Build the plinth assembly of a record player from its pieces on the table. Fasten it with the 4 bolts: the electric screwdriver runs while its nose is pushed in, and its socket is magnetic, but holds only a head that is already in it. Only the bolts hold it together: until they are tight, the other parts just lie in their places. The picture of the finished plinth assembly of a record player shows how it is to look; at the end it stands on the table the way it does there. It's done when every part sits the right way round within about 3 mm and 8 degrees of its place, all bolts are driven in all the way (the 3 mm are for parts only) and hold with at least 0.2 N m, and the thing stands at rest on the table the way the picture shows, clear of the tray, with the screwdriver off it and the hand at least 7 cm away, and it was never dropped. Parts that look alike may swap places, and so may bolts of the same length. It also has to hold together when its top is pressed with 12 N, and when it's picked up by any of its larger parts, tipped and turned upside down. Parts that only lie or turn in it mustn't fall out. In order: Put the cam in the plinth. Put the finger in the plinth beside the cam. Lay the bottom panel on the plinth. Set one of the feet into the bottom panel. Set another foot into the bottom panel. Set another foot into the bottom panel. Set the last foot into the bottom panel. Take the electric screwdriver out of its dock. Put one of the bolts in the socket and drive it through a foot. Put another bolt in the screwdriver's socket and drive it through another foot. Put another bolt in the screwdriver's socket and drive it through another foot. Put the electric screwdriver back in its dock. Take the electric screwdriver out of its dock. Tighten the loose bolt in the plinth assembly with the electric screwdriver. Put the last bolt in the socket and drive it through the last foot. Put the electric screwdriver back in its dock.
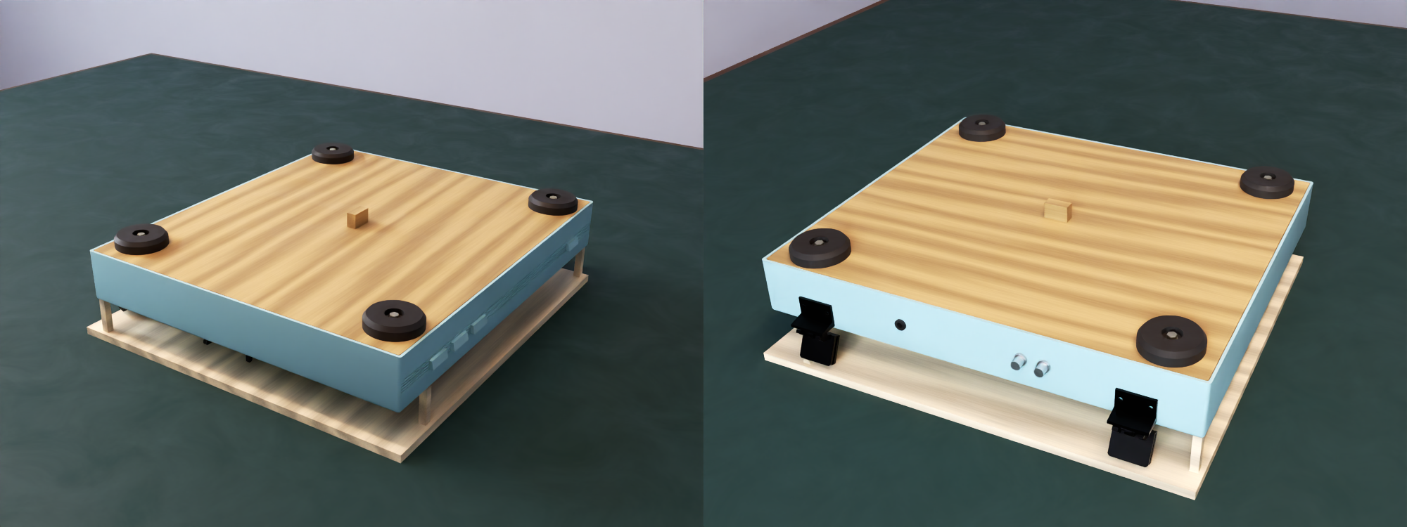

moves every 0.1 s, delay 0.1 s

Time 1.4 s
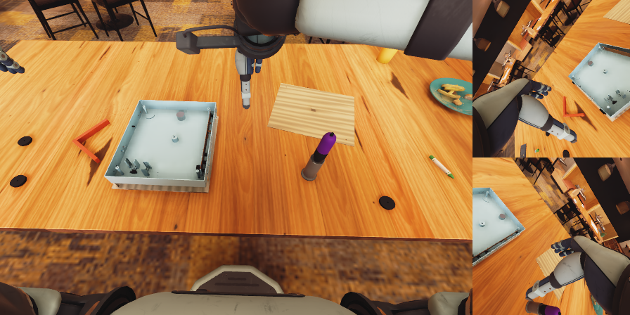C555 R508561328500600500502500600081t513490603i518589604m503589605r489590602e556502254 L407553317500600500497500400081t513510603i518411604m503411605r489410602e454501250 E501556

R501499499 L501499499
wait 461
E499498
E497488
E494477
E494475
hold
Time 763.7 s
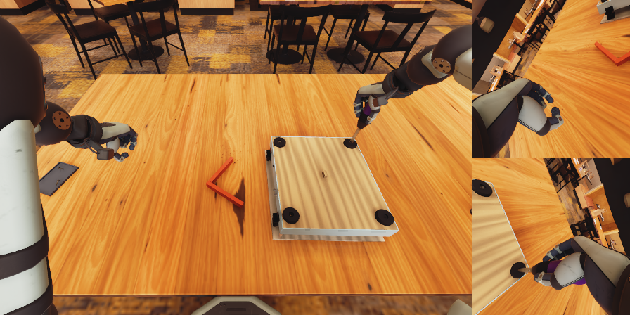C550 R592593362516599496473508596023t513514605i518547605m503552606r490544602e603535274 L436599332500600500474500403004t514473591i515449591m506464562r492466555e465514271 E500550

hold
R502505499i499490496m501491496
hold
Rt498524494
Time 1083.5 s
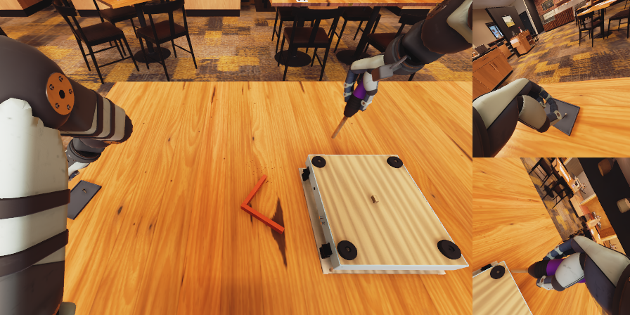C550 R569569347504600500473501596024t506511604i517548606m504547606r489540602e600522259 L394615331468588535580505559000t515466590i516458591m505464557r492465551e452526287 E500550

R494494504499502504500 L513489501508517504500
R494494504499502504500 L514489501509516503500
R494494504500503504500 L515488501509516503500
R495494504500503504500 L516488501509517502500
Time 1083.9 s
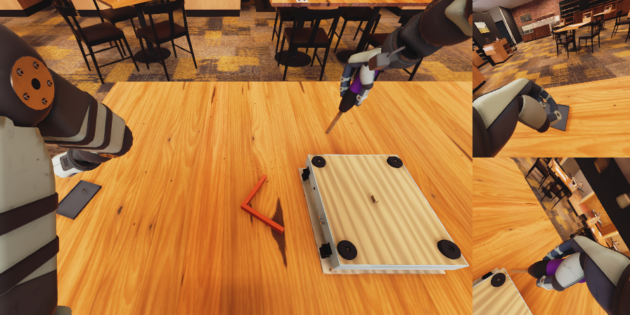C550 R566568349498600499476500597024t506511604i517548606m504547606r489540602e598522261 L400610333474581552592504539000t515466590i516458591m505464557r492465551e455520280 E500550

R495494504500502504500 L517488500509517502500
R495495504499502504500 L518488501509517501500
R495495504499502504500 L519489503509517500500
R495495504500502505500 L519489504509517500500
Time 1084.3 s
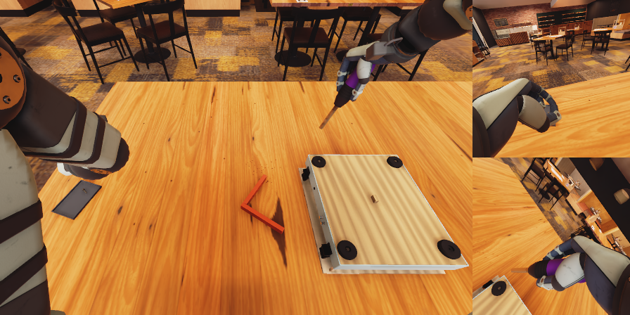C550 R564566352492600499479500598024t506511604i517548606m504547606r489540602e597522263 L408604334487573567599504515000t515466590i516458591m505464557r492465551e457515274 E500550

R494494503500502505500 L520489503509517500500
R495494503499502504500 L522488504510517499500
R495494503499502504500 L524489505509517498500
R494495504500503504500 L525490506509517498500
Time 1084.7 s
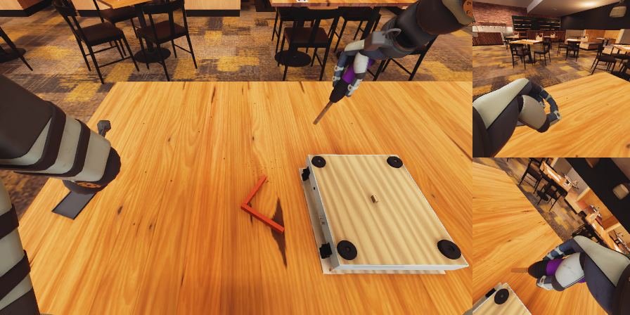C550 R562564354485599498482499598024t506511604i517548606m504547606r489540602e596522265 L417599336505563578600503491000t515466590i516458591m505464557r492465551e455511269 E500550

R494495504500503504500 L527491505509517497500
R494494504500502504500 L528492505509517496500
R494494503499502504500 L529493506509517496500
R494494503499502504500 L530494507508517496500
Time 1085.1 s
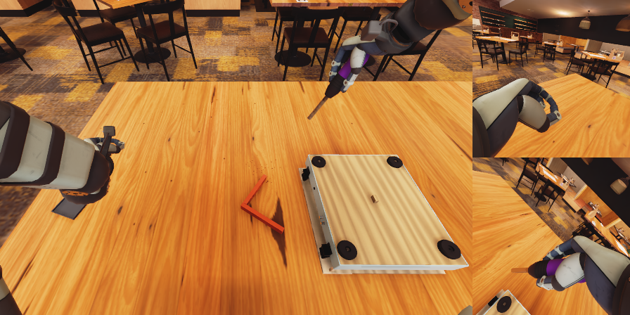C550 R560562356479598498486499599024t506511604i517548606m504547606r489540602e596523267 L430595339527552581594502467000t515466590i516458591m505464557r492465551e448509265 E500550

R495495503500502504500 L532497507508517495500
R495495503500502504500 L535498507508518495500
R495494504499503504500 L536499507507518494500
R494494504499502504500 L537498508507517494500
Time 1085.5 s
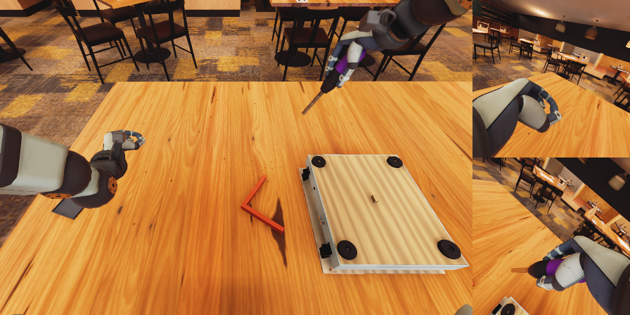C550 R557561358473596498489499599024t506511604i517548606m504547606r489540602e595523268 L444593343550540577583502445000t515466590i516458591m505464557r492465551e429512265 E500550

R495494504500502504500 L539498509507517493500
R496495504500502504500 L541499510507518493500
R497495503499502504500 L542499510506518493500
R496495503499502504500 L543500510506518492500
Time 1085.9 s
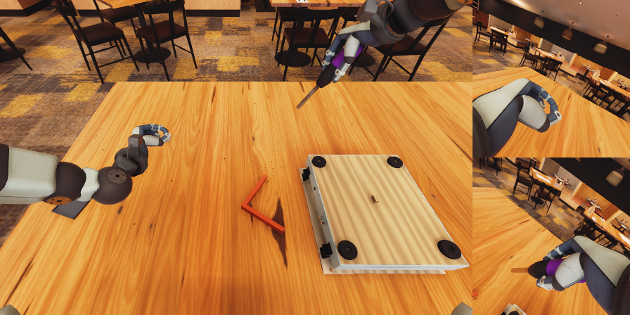C550 R555559360467595498492500600024t506511604i517548606m504547606r489540602e594524270 L461593346571527565568501427000t515466590i516458591m505464557r492465551e411527271 E500550

R496495502500502504500 L546501511505518491500
R496495502500502503500 L547502512505518491500
R496495502500502503500 L549502513504518492500
R496496502500502503500 L549503513503518492500
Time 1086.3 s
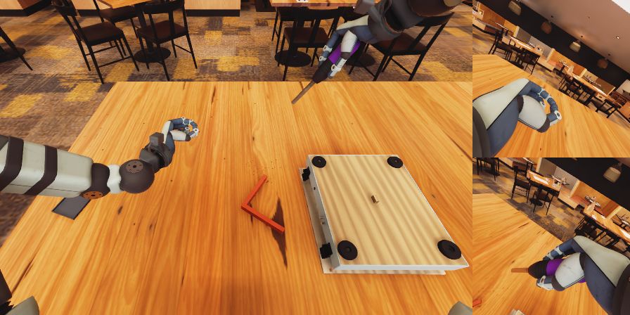C550 R553557361462593498496500600024t506511604i517548606m504547606r489540602e593524271 L480592351587514547548500412000t515466590i516458591m505464557r492465551e412538283 E500550

R497496502500501503500 L550502512503517491500
R497496501499501502500 L550501511502516491500
R498496501499501502500t505525496 L550500511502515492500
R498497500 L548499511501515492500
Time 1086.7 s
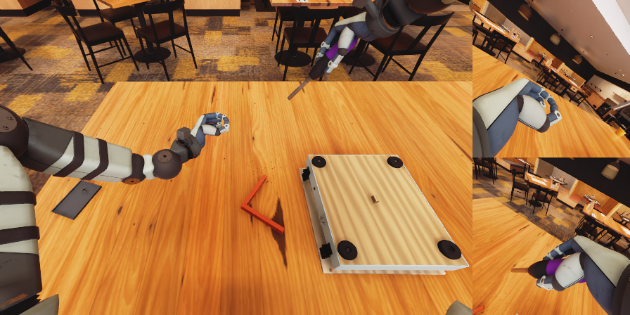C550 R552556363459591498497501600024t506511604i517548606m504547606r489540602e592524272 L502593356597501525525500403000t515466590i516458591m505464557r492465551e423548294 E500550

R498497499500501501500 L546500510501514493500
R498497499500501501500 L540500509501512494500
L528500506501508495500
L516499503500505497500
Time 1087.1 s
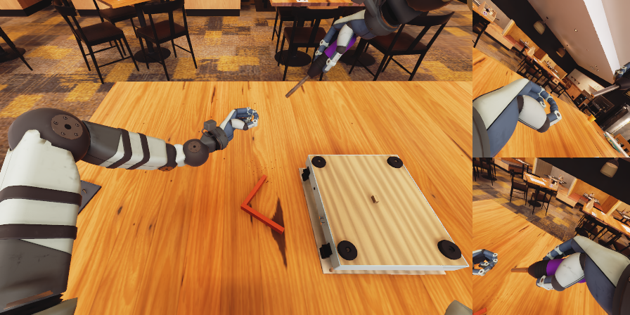C550 R551555363457590498499501600024t506511604i517548606m504547606r489540602e591524272 L521593360599490504504500400000t515466590i516458591m505464557r492465551e436557301 E500550

L506499501
L501499499
hold
hold
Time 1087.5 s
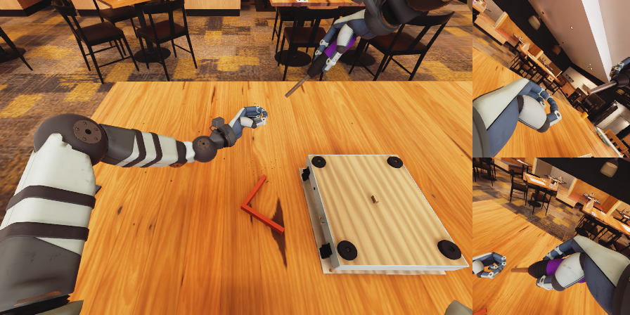C550 R551555363457590498499501600024t506511604i517548606m504547606r489540602e591524272 L526593361599488500500500400000t515466590i516458591m505464557r492465551e439560302 E500550

hold
hold
hold
hold
hold
hold
hold
hold
hold
hold
hold
hold
hold
Rt504525496
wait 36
Rt503525495
hold
hold
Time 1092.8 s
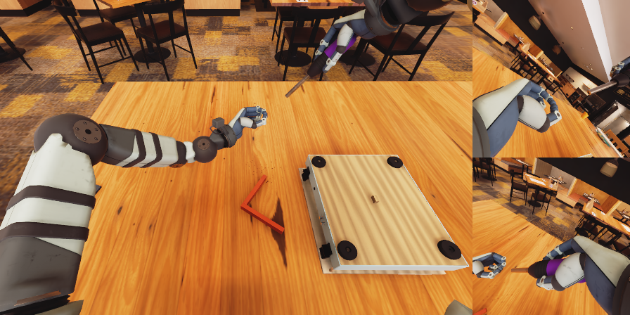C550 R551555363457590498499501600024t506511604i517548606m504547606r489540602e591524272 L526593361599488500500500400000t515466590i516458591m505464557r492465551e439560302 E500550

Rt504525496
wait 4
Rt505525496
hold
hold
hold
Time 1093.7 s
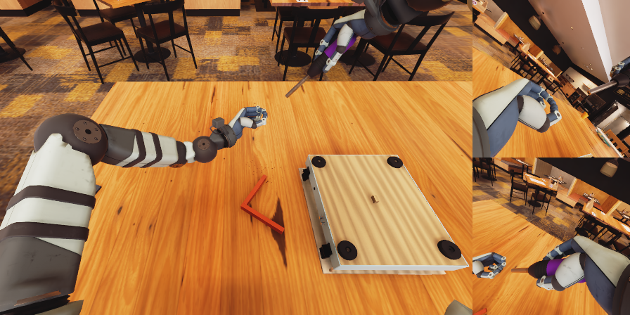C550 R551555363457590498499501600024t506511604i517548606m504547606r489540602e591524272 L526593361599488500500500400000t515466590i516458591m505464557r492465551e439560302 E500550

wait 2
L498499499
L492498497500498501500t500499499i500499499m500500501
L484498494500495503500t499503500i499495500m500500502r500501503
L472497490500492505500t500506500i499491501m500499503r500501504
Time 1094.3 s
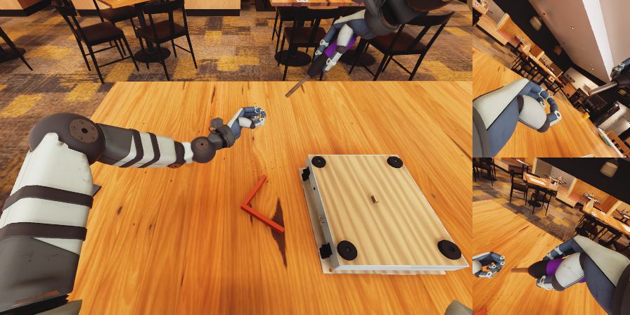C550 R551555363457590498499501600024t506511604i517548606m504547606r489540602e591524272 L524593361599489502502499400000t515466590i516457591m505464558r492465551e438559302 E500550

L461497487500490507500i499492501m500499503
L454498486499488508500t500504500m500500502
L452499485499486508500m500500502
L451500484499486509500
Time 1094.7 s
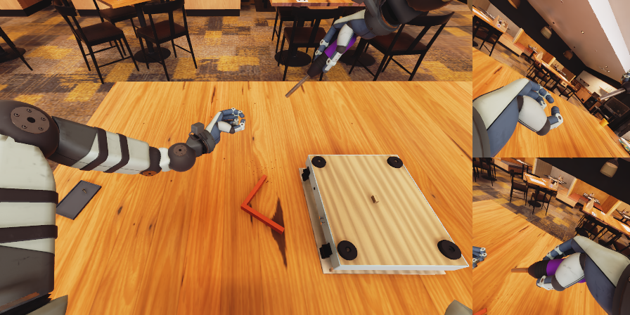C550 R551555363457590498499501600024t506511604i517548606m504547606r489540602e592524272 L507592356598499518518499402003t515472590i515449592m506463561r492466555e428550297 E500550

L451499484498486510500e475477476
L452498485497485509500
L453498485497485509500
L453498485496484510500
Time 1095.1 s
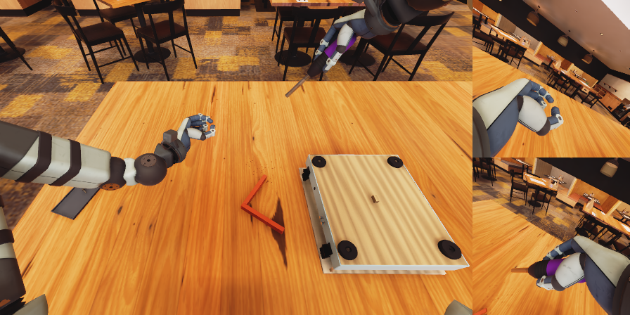C550 R551555363457590498499501600024t506511604i517548606m504547606r489540602e591524273 L487593351591513539539500408004t515472590i515448592m506463562r492466555e416540287 E500550

L453497486495484510500
L454497486495484509500
L456498486495484509500e504470468
L458499488494484508500
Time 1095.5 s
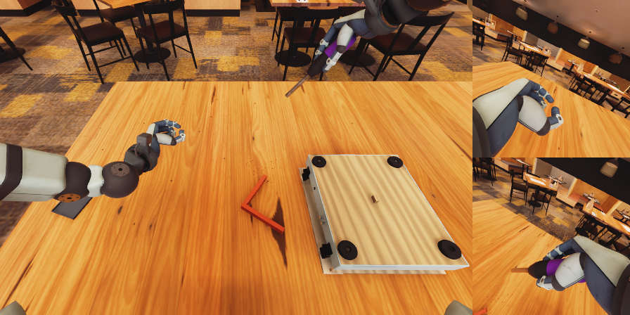C550 R551555364457590498499501600024t506511604i517548606m504547606r489540602e592524273 L466592346577528557559501419004t515472590i515448592m506463562r492466555e409530273 E500550

L459499489493484508500
L460499489493484508500
L461501489492484508500
L462503490492483507500
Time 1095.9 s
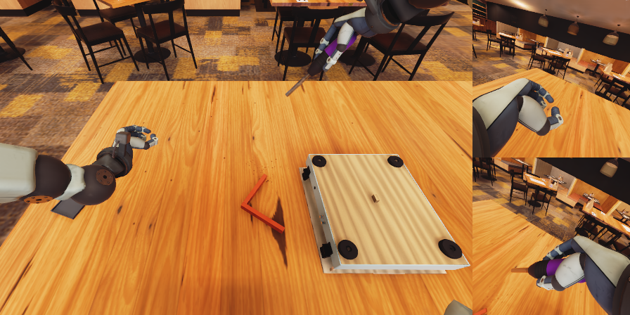C550 R551555364457590498499501600024t506511604i517548606m504547606r489540602e591524273 L449592342559542569576501435004t515472590i515448592m506463562r492466555e418516261 E500550

L463503490492483507500
L465505489491483507500
L467507489491483506500
L469509491491483505500
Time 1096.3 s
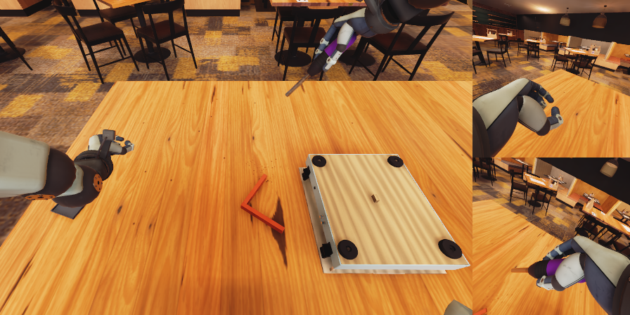C550 R551555364457590498499501600024t506511604i517548606m504547606r489540602e591524273 L433595337537556574589503454004t515472590i515448592m506463562r492466555e436508259 E500550

L470510493490484504500
L471511493490484504500
L472512493490484504500
L475511494490484503500
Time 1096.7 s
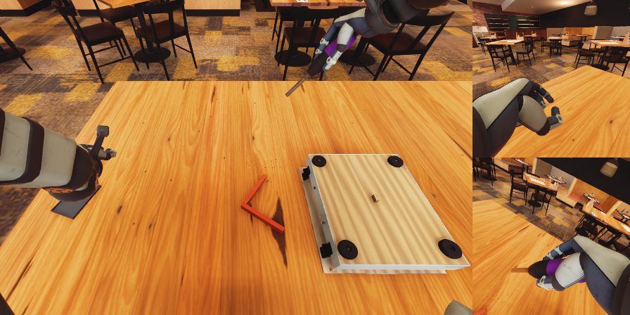C550 R551555364457590498499501600024t506511604i517548606m504547606r489540602e591524273 L420600334516568572597503476004t515472590i515448592m506463562r492466555e448508263 E500550

L476510494490483502500
L477509494490483502500
L478510494489484501500
L479511494489484500500
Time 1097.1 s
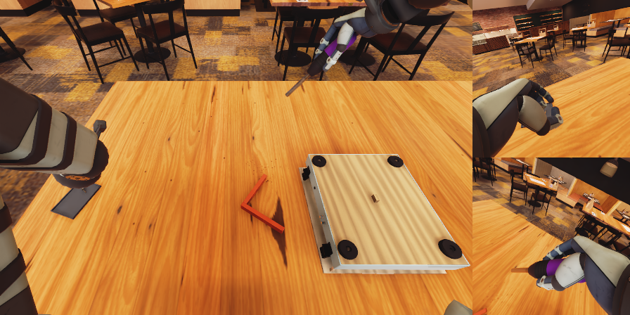C550 R551555364457590498499501600024t506511604i517548606m504547606r489540602e591524273 L409605332497578562600504499004t515472590i515448592m506463562r492466555e454511269 E500550

L480511495490484500500
L481512495490484499500
L483512496490484498500
L484511496490484498500
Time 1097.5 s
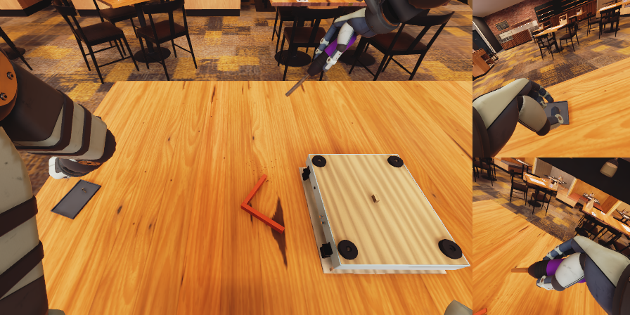C550 R551555364457590498499501600024t506511604i517548606m504547606r489540602e591524273 L400610330485587547598505522004t515472590i515448592m506463562r492466555e454516275 E500550

L485511497490484498500
L486511497490484497500
L488511497490484496500
L489512497491485495500
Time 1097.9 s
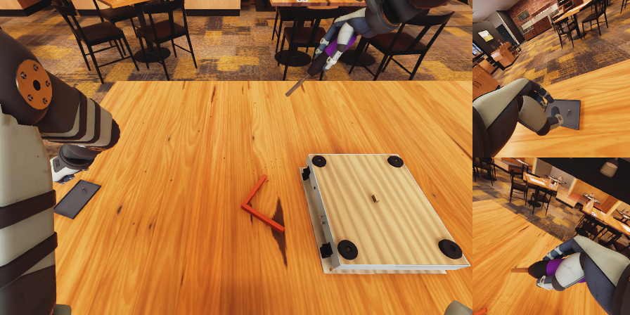C550 R551555364457590498499501600024t506511604i517548606m504547606r489540602e591524273 L394615328480593530590506543004t515472590i515448592m506463562r492466555e452522282 E500550

L490512498491485495500
L491511499491484495500
L492511500491484494500
L494511500492484493500
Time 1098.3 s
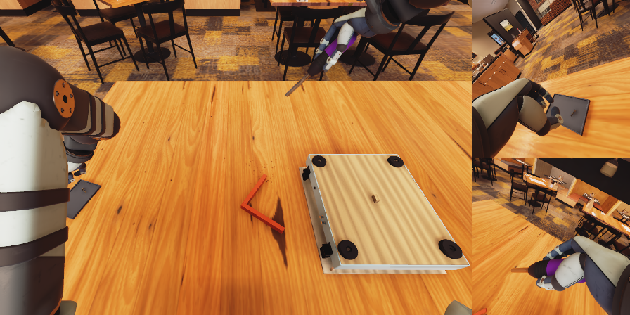C550 R551555363457590499499501600024t506511604i517548606m504547606r489540602e591524273 L391621327482598512578507562004t515472590i515448592m506463562r492466555e449530290 E500550

L495512499493484493500
L496515498494486494500
L497518499494489495500
L498518499496493497500
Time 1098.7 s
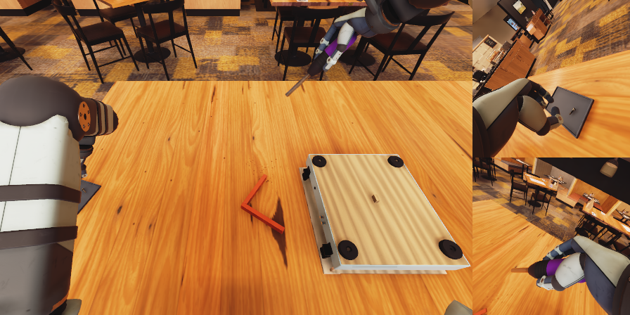C550 R551555363457590498499501600024t506511604i517548606m504547606r489540602e591524272 L389627327490600499564507577004t515472590i515448592m506463562r492466555e444541296 E500550

L499516499
L500510499
hold
hold
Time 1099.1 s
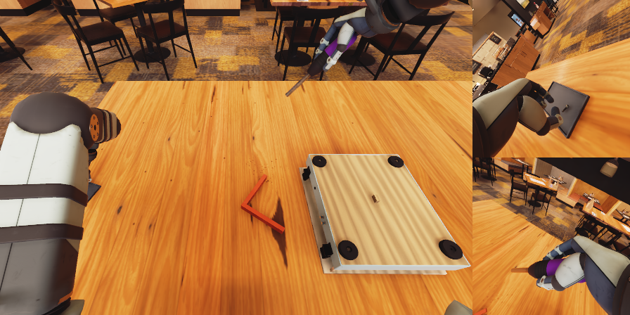C550 R551555363457590498499501600024t506511604i517548606m504547606r489540602e591524272 L389633327492600496560508579004t515472590i515448592m506463562r492466555e442548299 E500550

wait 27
Rt505525496
hold
hold
hold
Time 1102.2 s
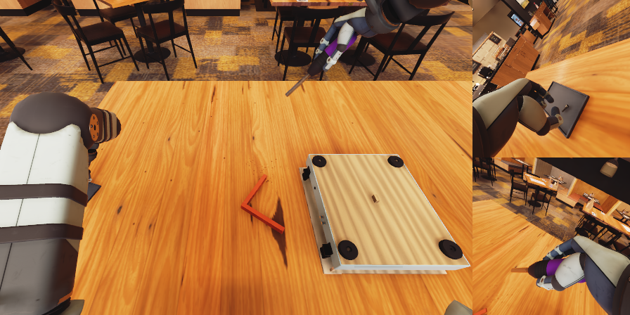C550 R551555363457590498499501600024t506511604i517548606m504547606r489540602e591524272 L389633327492600496560508579004t515472590i515448592m506463562r492466555e442548299 E500550

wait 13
L500501499
L500506499501501500500
L500510499501502500500
L500514498500503499500
L499515499500503499500
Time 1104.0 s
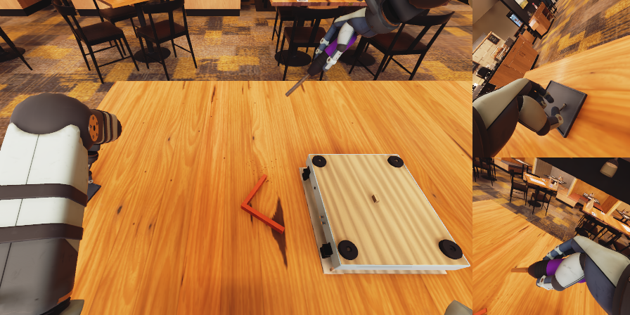C550 R551555363457590498499501600024t506511604i517548606m504547606r489540602e591524272 L389635327492600497562508578004t515472590i515448592m506463562r492466555e442549300 E500550

L499512499500502500500
L500507499
L501503498500501500500
hold
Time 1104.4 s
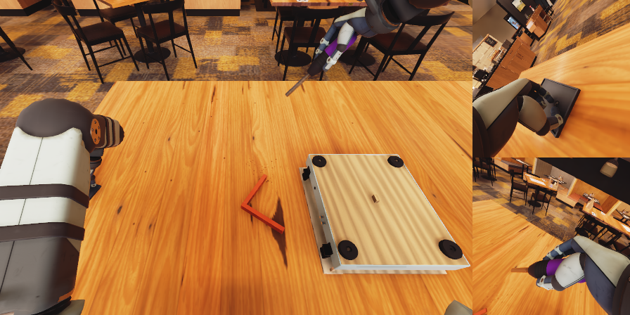C550 R551555363457590499499501600024t506511604i517548606m504547606r489540602e591524273 L388639327492600497564507577004t514472590i515448592m506463562r492466555e441552301 E500550

Lt500501501
Lt500498501i500502500
Lt500495501i500505500
hold
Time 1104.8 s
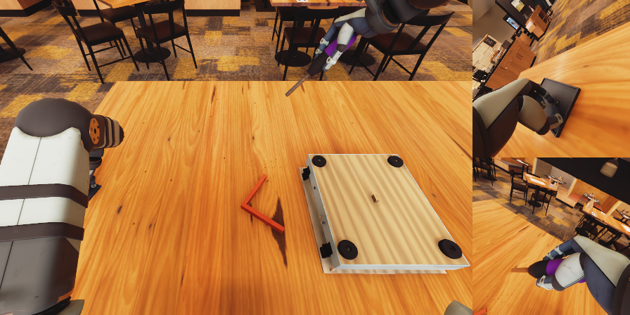C550 R551555364457590498499501600024t506511604i517548606m504547606r489540602e591524273 L388640327493600497564507576002t514470590i515449592m506463562r492466555e441551301 E500550

Li500505500
Lt500498500i500505500
Lt500498500
Lt500502500i500501500
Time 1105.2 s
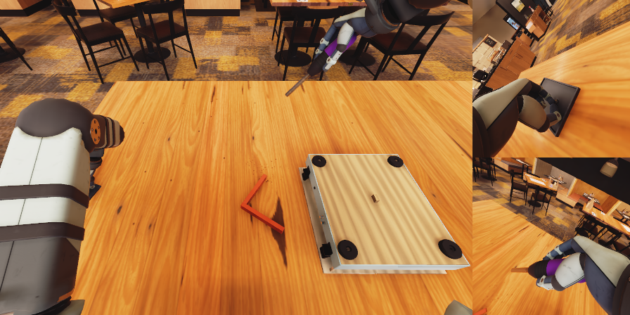C550 R551555363457590498499501600024t506511604i517548606m504547606r489540602e591524273 L388640327492600497564507576000t514466590i516455592m506463562r492466555e441552301 E500550

Lt500500499i500501499m500500499r500500499
Lm500500498r500500498
Lt500498500i500502500m500500497
Lr500500498
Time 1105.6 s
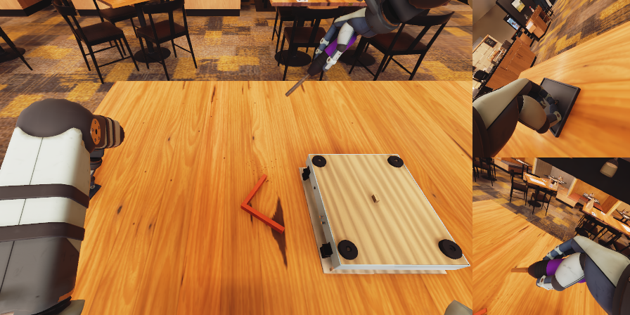C550 R551555363457590498499501600024t506511604i517548606m504547606r489540602e591524273 L388640327492600497564507576000t514467589i516455591m506463561r492466554e441552301 E500550

Lm500500497r500500498
L500497499
L500493499r500499498
L500488499t501498499
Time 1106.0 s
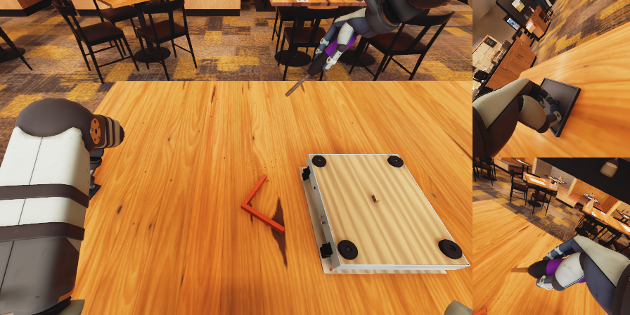C550 R551555363457590498499501600024t506511604i517548606m504547606r489540602e591524273 L388639327493600497564507576000t514467590i516456592m506463558r492466552e441551300 E500550

L500485498i501502499
L500485498
L500488498
L500493499
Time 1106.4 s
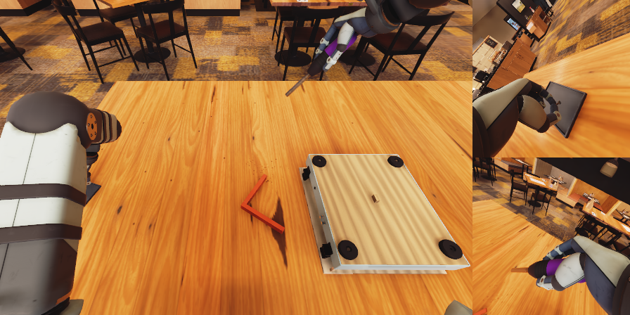C550 R551555363457590498499501600024t506511604i517548606m504547606r489540602e591524273 L388634327493600497564507576000t515467590i516456592m506463557r492465551e442548299 E500550

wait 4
Rt504525495
hold
hold
hold
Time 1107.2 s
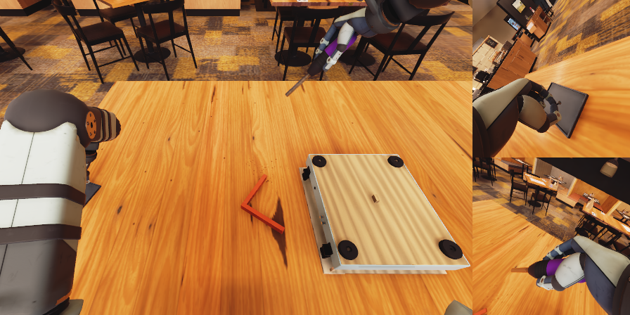C550 R551555363457590498499501600024t506511604i517548606m504547606r489540602e591524272 L388633327493600497564507576000t515467590i517456592m506463557r492465551e442547299 E500550

hold
L500497499501501500500
L501492499502503501500
L502487498504506503500
L503485498505510505500
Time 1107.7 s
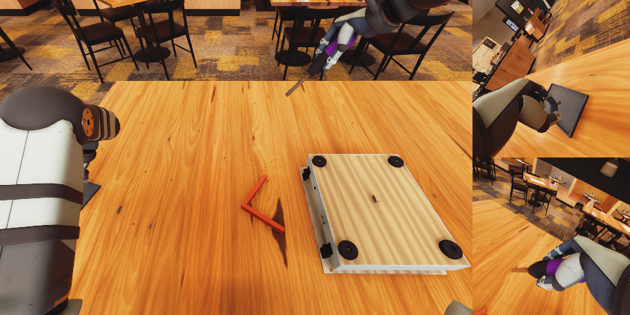C550 R551555363457590498499501600024t506511604i517548606m504547606r489540602e591524272 L389631327491600499567507574000t515467590i517456592m506463557r492465551e443545298 E500550

L504485498507514506500
L506486498508516506500
L506485498509516506500
L507485499509516506500
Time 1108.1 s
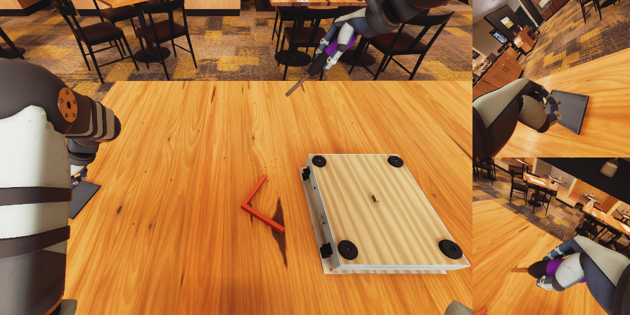C550 R551555363457590498499501600024t506511604i517548606m504547606r489540602e591524272 L390625327484598512580506560000t515467590i517456592m506463557r492465551e445534293 E500550

L508486499510516505500e512480485
L510487499510516505500
L512487500510516504500
L513486501510516503500
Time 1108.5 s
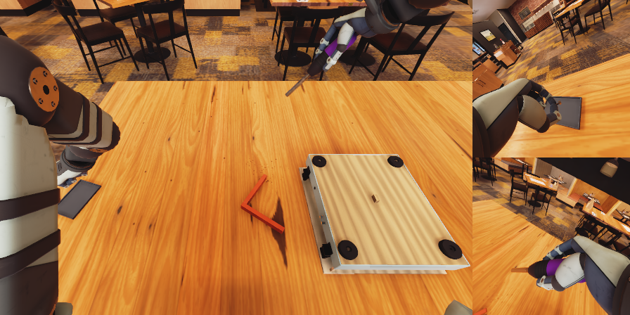C550 R551555363457590498499501600024t506511604i517548606m504547606r489540602e591524273 L394619328481594529591506540000t515467590i517456592m506463557r492465551e450525286 E500550

L513485501510516503500
L514485501511516502500
L516486501511516501500
L517487502511516501500
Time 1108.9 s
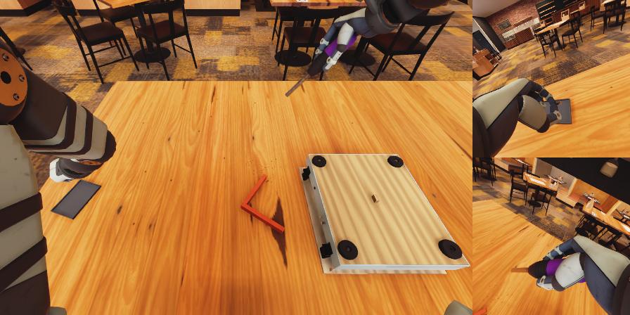C550 R551555364457590498499501600024t506511604i517548606m504547606r489540602e591524273 L400613329487587547598504518000t515467590i517456592m506463557r492465551e453518278 E500550

L519487503511516501500
L519486503511516500500
L521486503511516499500
L522487503510516498500i500502498
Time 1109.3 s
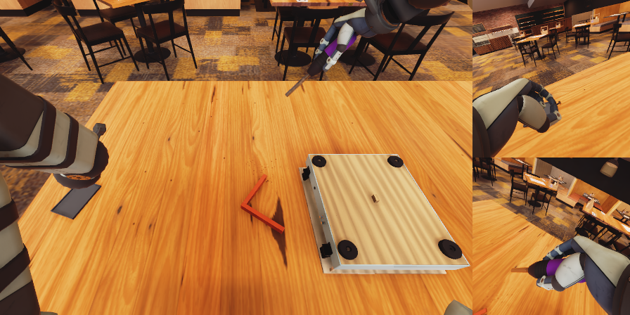C550 R551555364457590498499501600024t506511604i517548606m504547606r489540602e591524273 L409607332500578562600504496000t515467590i517456592m506463557r492465551e453513271 E500550

L524488504510516497500
L525487505511516497500
L526487506511516497500i500502499
L528487508510516496500
